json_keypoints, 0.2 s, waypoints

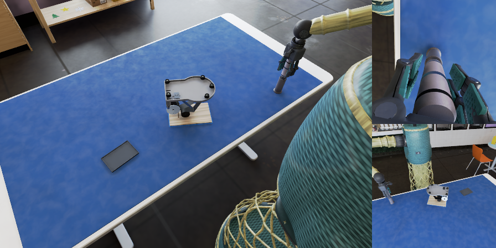R 628 -373 153, 0 1 -100, 100 0 0, 51. Base. Camera -41 544 981, 55 -27 -79, -44 -90 0
{"arm": {"points": [628.6, -375.1, 273.2, 592.8, -373.5, 153.3, 663.6, -373.2, 153.1]}, "base": [0.0, 0.0, 0.000]}

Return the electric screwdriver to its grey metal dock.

{"arm": {"points": [628.3, -374.9, 273.4, 588.1, -373.3, 153.5, 667.9, -373.0, 153.3]}}
